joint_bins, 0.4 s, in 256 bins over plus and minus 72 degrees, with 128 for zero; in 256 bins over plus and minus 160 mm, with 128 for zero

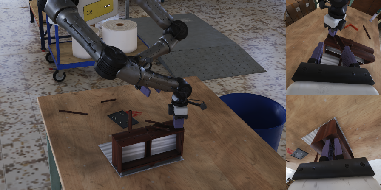R joints 61 11 -98 61 70 -66 -164, 553 -50 180, 0 0 -100, 65 -76 0, 10. L joints 46 23 -109 113 -32 -83 -81, 392 -4 274, 90 -25 -36, -27 -96 0, 54. Torso joints 582. Base. Camera 1321 -1507 1174, -49 74 -46, 83 56 2

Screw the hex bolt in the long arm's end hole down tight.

128 128 128 128 128 128 126 0 128 128 128 128 128 128 128 147 128 128 128 128
